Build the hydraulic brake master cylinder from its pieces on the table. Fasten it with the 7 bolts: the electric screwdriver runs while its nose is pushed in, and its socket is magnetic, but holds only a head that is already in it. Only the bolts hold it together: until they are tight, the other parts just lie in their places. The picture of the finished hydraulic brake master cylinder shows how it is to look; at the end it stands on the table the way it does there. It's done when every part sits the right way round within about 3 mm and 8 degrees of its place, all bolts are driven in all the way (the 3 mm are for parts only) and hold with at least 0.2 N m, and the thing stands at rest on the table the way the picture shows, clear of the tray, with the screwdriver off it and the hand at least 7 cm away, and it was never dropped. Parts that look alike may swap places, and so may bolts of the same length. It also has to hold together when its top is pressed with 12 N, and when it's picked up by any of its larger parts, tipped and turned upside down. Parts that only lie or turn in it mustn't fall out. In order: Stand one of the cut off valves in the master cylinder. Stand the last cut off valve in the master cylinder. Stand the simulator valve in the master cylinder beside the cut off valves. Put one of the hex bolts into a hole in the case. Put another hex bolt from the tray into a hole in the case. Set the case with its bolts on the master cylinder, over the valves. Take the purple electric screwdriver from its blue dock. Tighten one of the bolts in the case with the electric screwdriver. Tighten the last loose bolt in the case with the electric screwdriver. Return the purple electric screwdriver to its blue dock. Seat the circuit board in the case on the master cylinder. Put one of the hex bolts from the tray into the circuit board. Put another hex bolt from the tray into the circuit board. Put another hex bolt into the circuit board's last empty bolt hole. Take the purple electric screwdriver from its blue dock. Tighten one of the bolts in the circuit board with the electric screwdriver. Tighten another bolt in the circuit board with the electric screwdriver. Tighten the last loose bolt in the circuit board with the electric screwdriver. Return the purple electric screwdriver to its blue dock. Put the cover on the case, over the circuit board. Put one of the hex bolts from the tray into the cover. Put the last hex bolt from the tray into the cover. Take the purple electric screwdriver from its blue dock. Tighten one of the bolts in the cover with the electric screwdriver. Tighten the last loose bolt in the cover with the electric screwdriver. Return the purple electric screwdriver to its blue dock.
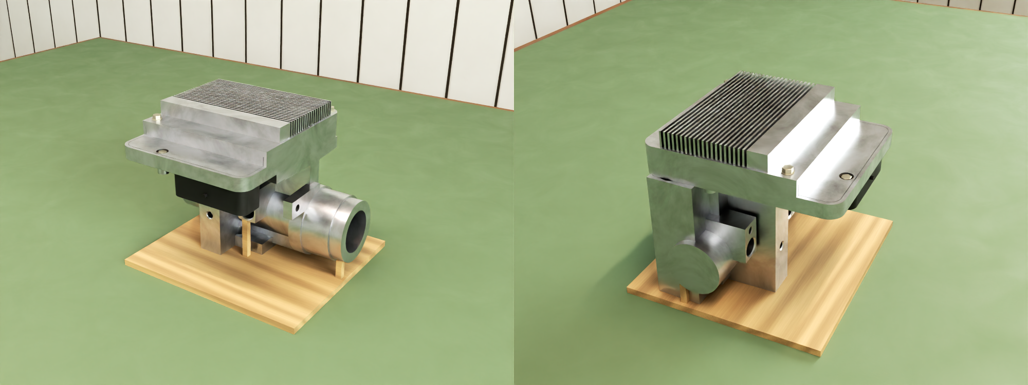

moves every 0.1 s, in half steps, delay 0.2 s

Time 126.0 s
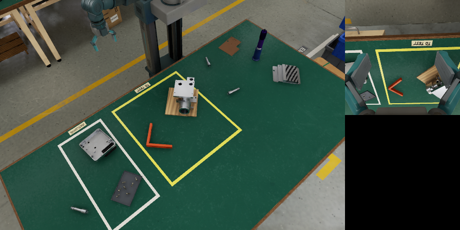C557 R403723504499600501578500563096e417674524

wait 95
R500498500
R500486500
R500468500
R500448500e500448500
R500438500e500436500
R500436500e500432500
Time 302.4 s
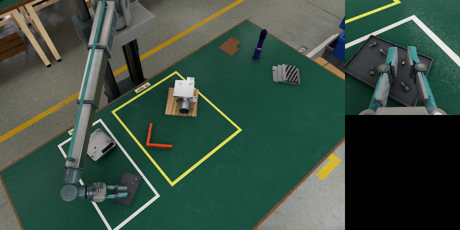C557 R432785334591540514515500401015e384756350

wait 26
R500502500500500500503
R502506502
R502514502500500500497
R502522500
R502528500500500500493
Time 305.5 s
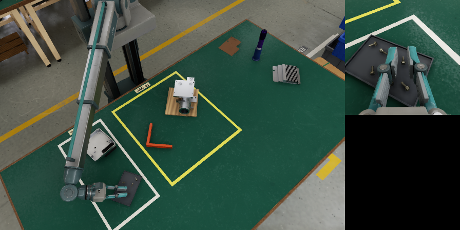C557 R432786334591540514515500401018e384757350

R500526500
R500520500
hold
hold
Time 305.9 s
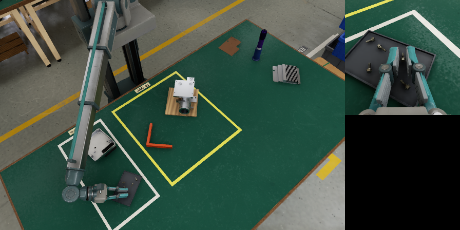C557 R432789334591540514515500401011e384760350

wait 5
R500500500500500500488
hold
hold
hold
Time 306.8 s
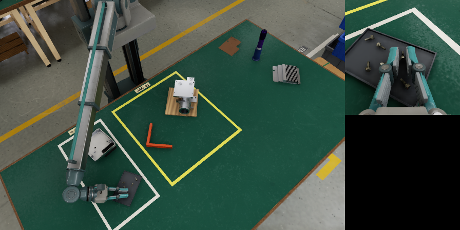C557 R432790334591540514515500401011e384762350

hold
hold
hold
hold
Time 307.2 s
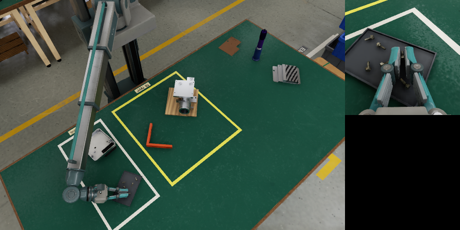C557 R432790334591540514515500401007e384762350

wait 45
R500496500
R502486500
R501472504500502502500
R493460516504506507500
R483458530509512515500
R472464546513518524500
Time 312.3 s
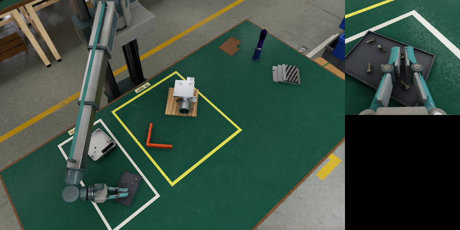C557 R433789334591540514515500401007e384760350

R464472558516522529500
R458478567519524533500
R455478572519524533500
R453478572519524535500
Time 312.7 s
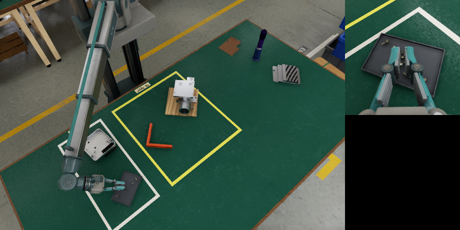C557 R428782341586551508504509401007e383750359

R453478570519524535500
R455480570519526535500
R457480570519526535500
R457482572517526535500
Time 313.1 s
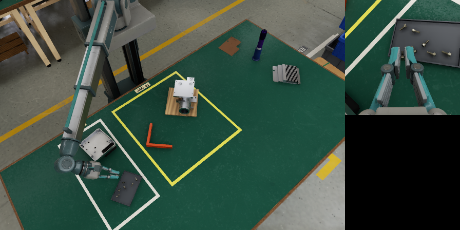C557 R421779353576565504488519403007e382739374

R457482572517526535500
R457482572519524535500
R459482569519524535500
R459484569519524535500
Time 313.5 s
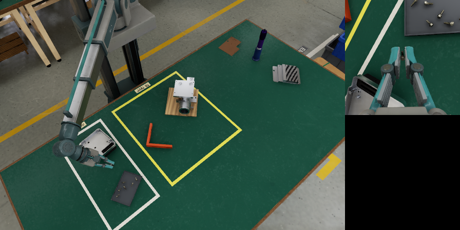C557 R414776364562578500470525408007e382729387

R459486571519526535500
R457488572519526535500
R459494571519526535500
R458500567519524535500
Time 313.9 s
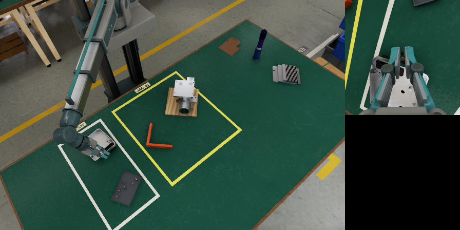C557 R408773374548588502455527415007e385722398

R458506567519524535500
R457512570519524535500
R455516572519526535500
R457518570519526535500
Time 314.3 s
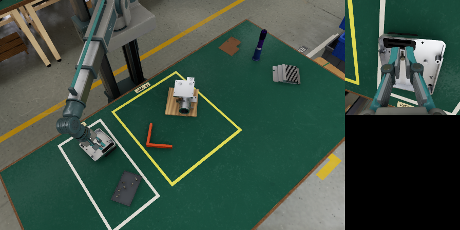C557 R402773385531595506438525426007e387718407

R458520567519526535500
R458520567519524535500
R458522567519524535500
R458524567519524533500
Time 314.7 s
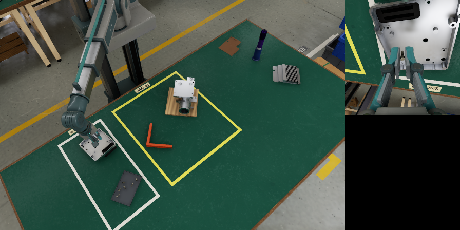C557 R395776397514598513424519438007e390719414

R465526560516522529500
R478530543511516522500
R491528526
R498522511503504506500
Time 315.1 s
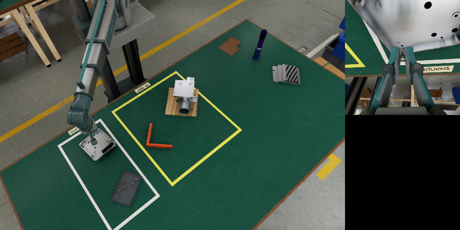C557 R388780408497597523413509452007e392722420

R499512504
hold
hold
hold
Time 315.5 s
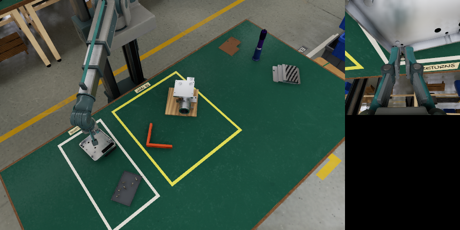C557 R387784411494597525411506454007e393726421

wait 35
R500504502498500500500
R501510504497500505500
R501518506495500505500
R503520504
R502520502
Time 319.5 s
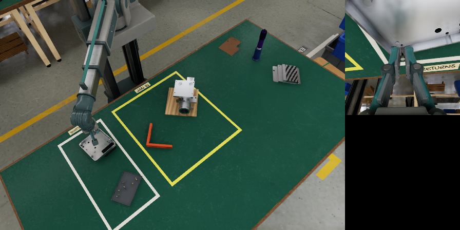C557 R387785411493597524411505454007e393726422

R502518500
R500514500
R500510500
hold
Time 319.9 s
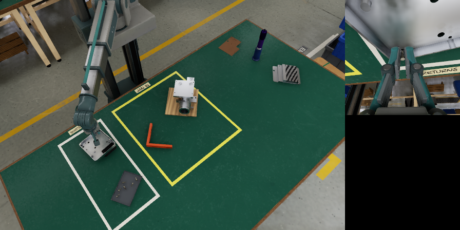C557 R388788411492597523411503454007e394729423

R500504500
hold
R502506500
hold
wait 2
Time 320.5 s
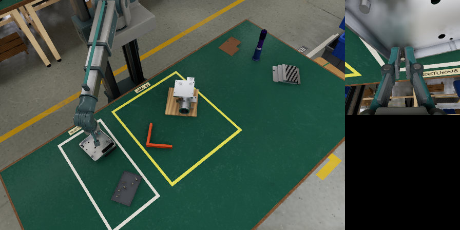C557 R388788411492597523411503454007e394730423

hold
hold
hold
hold
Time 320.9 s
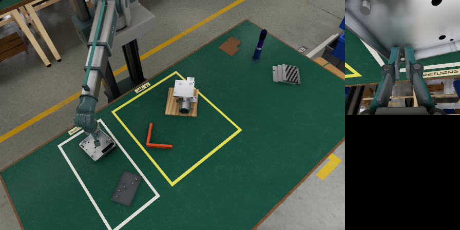C557 R388789411492597523411503454007e395730423

R500498500500500500515
R500498500500500500506
hold
hold
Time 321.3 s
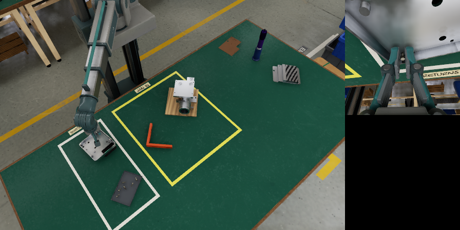C557 R388789411492597523411503454008e394730423

hold
hold
hold
hold
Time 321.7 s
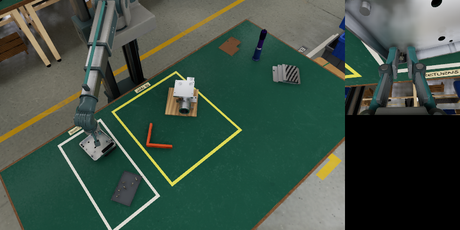C557 R388789411492597523411503454013e394730423

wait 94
R500496500
R502484500
R505472495500498498500
R513460485496492491500
R519458472495484483500
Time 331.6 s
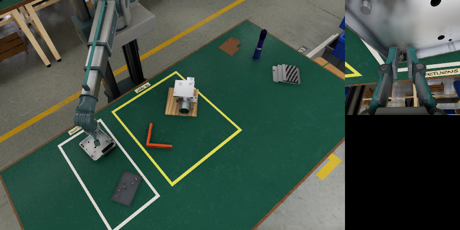C557 R388788411492597523411503454013e394730423

R524462457491476473500
R528470448488472470500
R532478445487470466500
R534480444485470466500
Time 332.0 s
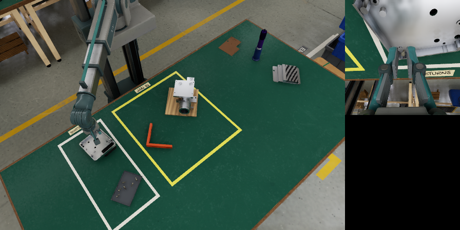C557 R391781406499598519416510446013e394724421

R534482442485470466500
R534482442485472466500
R533486441487472466500
R533488441487472466500
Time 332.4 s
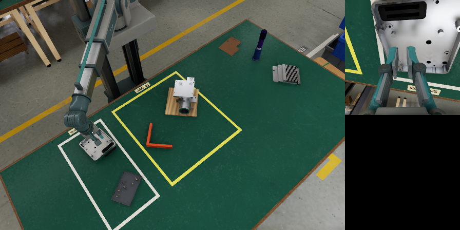C557 R396778397515598512429519432013e391721416

R534490442487470464500
R534492442487470464500
R534496444487470466500
R536500444487470466500
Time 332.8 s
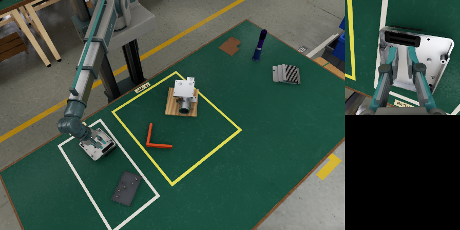C557 R401776388532594509446526420013e387720409

R534504446485470466500
R532508447485470464505
R532510445485472464500
R532514443487472466500
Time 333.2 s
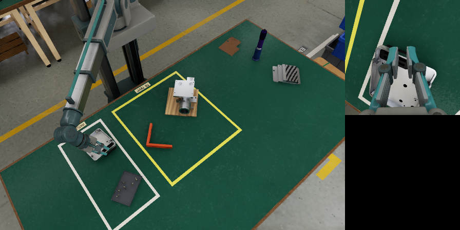C557 R406776380546588509463528411013e384723400

R532516443487472466500
R534518442487470466497
R534516444487470466500
R534514444487470466500
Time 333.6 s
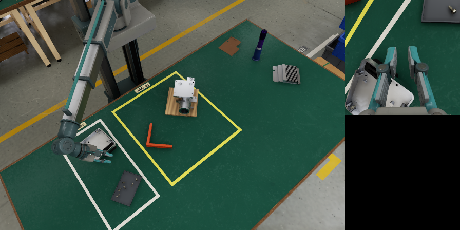C557 R412778370562578512486526404018e381730390

R534516446487470466500
R534516446487470464500
R536516444487472464500
R536516444485472464500
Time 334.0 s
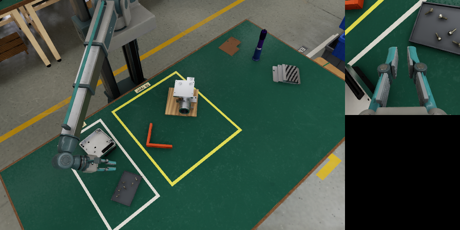C557 R417781361573566518507519402015e380738377

R536518444487472466500
R534518446488472468500
R528516454489476474500
R520512466492482479500
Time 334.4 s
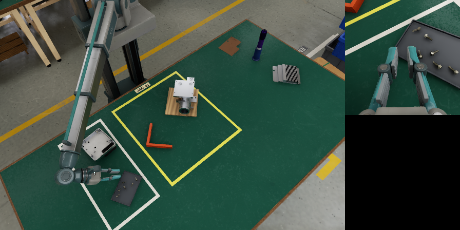C557 R422783353580554525523510403015e380747364

R512508479
hold
hold
R500500500
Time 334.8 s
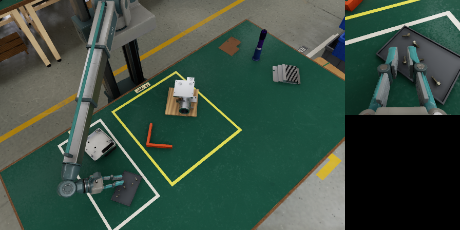C557 R426785347584545532535501406015e382754354

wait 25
R500502500
R500506500
R500514500500500500503
R500520498500500500503
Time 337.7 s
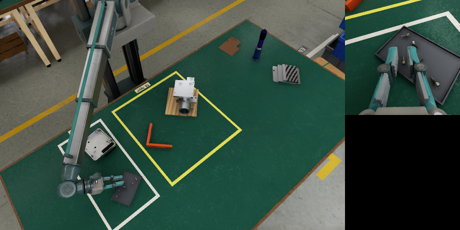C557 R426785347584544532535501406015e382755353

R500524498500500500497
R499522496
R498518498
hold
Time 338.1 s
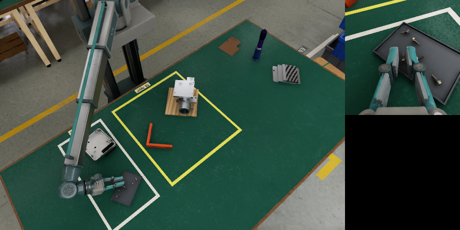C557 R426788346584544532535501406011e382757353

hold
R500502500
hold
hold
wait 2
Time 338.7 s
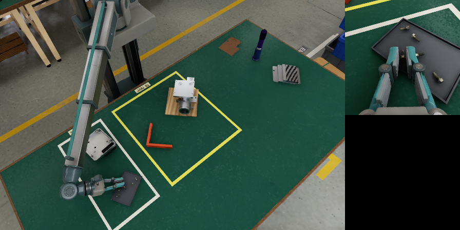C557 R426790346584544532535501406012e381759353

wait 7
R500500500500502500500
R502500502
hold
R502500502500502500500
hold
hold
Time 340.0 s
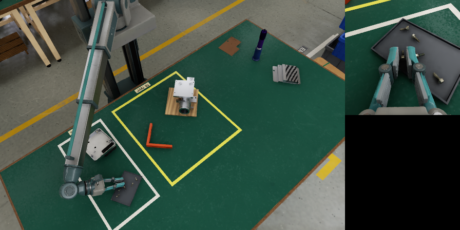C557 R426790346584544531534501406012e382759353

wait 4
R500500500500500500488
hold
hold
hold
